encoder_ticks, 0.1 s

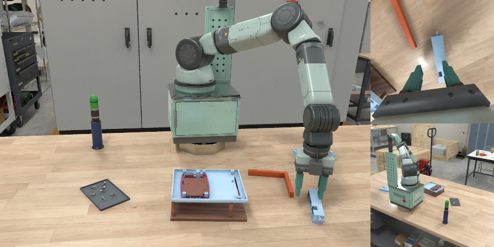R joints -52 66 -35 88 50 43 15, 472 234 57, 0 0 -100, 34 94 0, 50. Camera 1257 -218 573, -93 11 -35, 11 99 1
1461,2799,1651,3044,2614,2538,2213,50

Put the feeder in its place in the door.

1457,2821,1651,3008,2611,2549,2238,40
